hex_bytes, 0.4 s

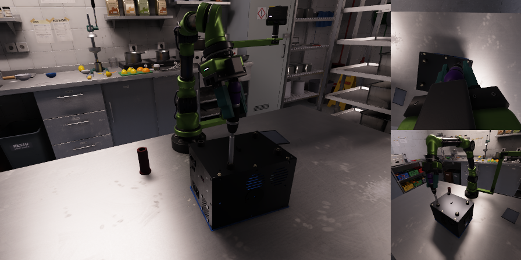R 87 181 493, 25 91 -32, -78 0 -62, 35. Camera 524, -1 42 91, 100 3 0

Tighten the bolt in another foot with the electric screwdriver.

800800800800800800FF8
